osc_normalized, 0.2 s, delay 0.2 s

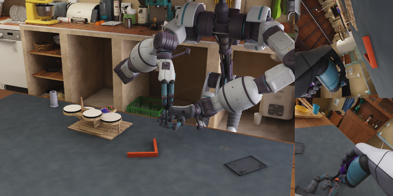R 767 -41 1007, 0 0 -100, 94 35 0, 25, tips 21 36 153, 33 81 154, 9 82 154. L 775 -43 886, 99 1 -13, -3 98 -20, 0, tips 24 -49 133, 28 -65 135, 9 -55 83. Base. Camera 2017 472 1547, -84 -41 -37, -44 90 0

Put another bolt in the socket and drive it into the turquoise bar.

[0.000, 0.003, -0.020, 0.000, 0.000, 0.000, 0.83, 0.000, 0.000, 0.000, 0.000, 0.000, 0.000, 0.000, 0.000, 0.000, 0.002, 0.002, -0.001, 0.044, 0.012, 0.000, 1.00, 0.000, 0.000, 0.000, 0.000, 0.000, 0.000, 0.000, 0.000, 0.000, 0.000, 0.000, 0.000]
